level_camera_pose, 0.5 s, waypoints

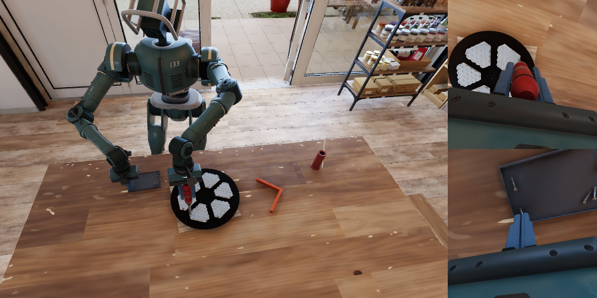R -393 954 596, 0 100 0, 98 0 22, 1. L -102 771 447, 5 97 -25, -98 0 -21, 30. Base. Camera 983, 3 75 66, 100 -4 0
R402739399500600500598500522001 L474693362505597475402500479030 B500500500

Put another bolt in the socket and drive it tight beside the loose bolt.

R402741399500600500598500522000 L474694361505597475402500479000
